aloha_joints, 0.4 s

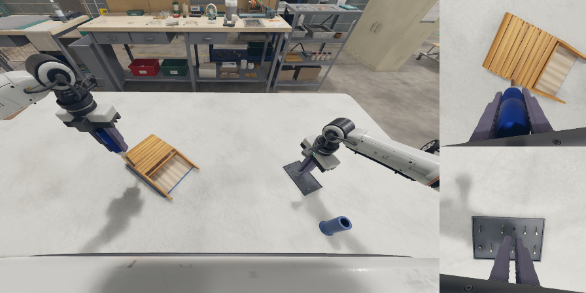R joints 51 58 -68 93 -113 80 -73, 453 -361 36, 1 -4 -100, 96 28 0, 9. L joints 73 63 -70 99 -97 97 34, 460 360 199, 0 1 -100, -1 -100 -1, 37. Torso joints 405. Base. Head 0 52. Camera 145 0 607, 62 0 -79, 0 -100 0
[1.269, 1.099, -1.216, 1.728, -1.700, 1.685, 0.587, 0.29, 0.884, 1.009, -1.190, 1.616, -1.973, 1.392, -1.267, 0.07, 0.405, 0.000, 0.000, 0.000, 0.002, 0.907]

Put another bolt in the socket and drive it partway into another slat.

[1.264, 1.111, -1.212, 1.735, -1.694, 1.673, 0.581, 0.00, 0.884, 1.009, -1.190, 1.616, -1.972, 1.391, -1.268, 0.08, 0.405, 0.000, 0.000, 0.000, 0.003, 0.909]
